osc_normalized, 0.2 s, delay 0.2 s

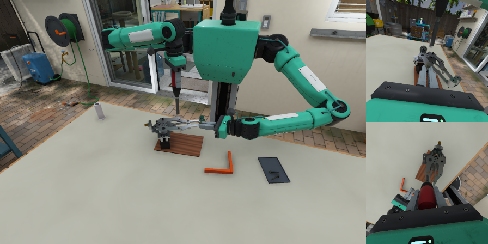R 484 -121 1140, 0 0 -100, -69 -72 0, 37. L 499 8 954, -4 -98 -20, -100 4 0, 5. Base. Camera 1177 195 1510, -73 -31 -61, -37 93 -3

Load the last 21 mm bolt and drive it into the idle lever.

[0.026, 0.233, 0.030, -0.006, -0.006, 0.382, 1.00, 0.000, 0.000, 0.000, 0.000, 0.000, 0.000, 1.00, 0.000, 0.000, 0.000]
